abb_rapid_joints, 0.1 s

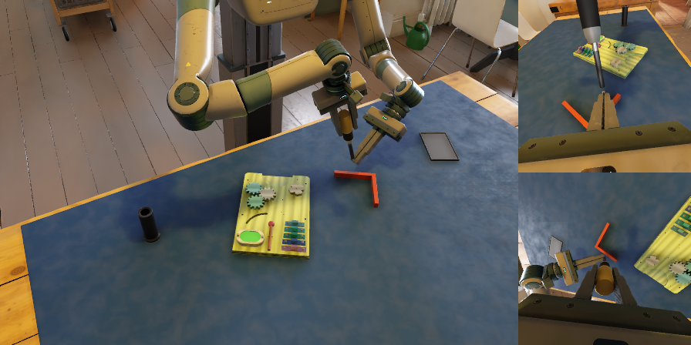R joints 58 29 -68 116 -106 86 91, 493 -17 1006, -5 36 -93, -21 -92 -34, 34. L joints 4 22 -21 106 65 -71 122, 477 61 838, 14 -77 -63, -98 -18 0, 2. Torso joints 848. Base. Camera 1206 -673 1736, -64 34 -69, 47 88 0
T_ROB_R: MoveAbsJ [58.4,29.5,-68.4,116.3,-106.2,85.8,91.0], vmax, fine, tool0;
T_ROB_R: g_MoveTo 34.1;
T_ROB_L: MoveAbsJ [4.0,22.1,-20.5,106.4,64.6,-71.4,122.3], vmax, fine, tool0;
T_ROB_L: g_MoveTo 1.8;
Set_torso [848.3];
Set_base [0.0,0.0,0.0];

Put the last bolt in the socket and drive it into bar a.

T_ROB_R: MoveAbsJ [58.5,29.3,-68.4,116.4,-106.1,85.9,91.3], vmax, fine, tool0;
T_ROB_R: g_MoveTo 0.3;
T_ROB_L: MoveAbsJ [4.1,22.0,-20.6,106.3,64.4,-71.4,122.4], vmax, fine, tool0;
T_ROB_L: g_MoveTo 0.0;
